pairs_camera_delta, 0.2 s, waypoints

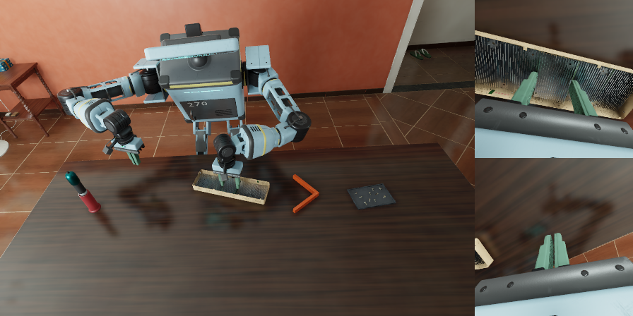R -423 14 1137, 8 71 70, -95 -16 27, 5. L -29 107 1125, 8 72 69, -95 -15 27, 56. Base. Camera 887, -8 -72 -69

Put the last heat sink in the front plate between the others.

R: position x=+1 y=+0 z=+0 rotation rx=-0.2 ry=-0.2 rz=-0.8 grip=+3 | L: position x=+0 y=+4 z=+4 rotation rx=+0.0 ry=-0.5 rz=-0.4 grip=-11
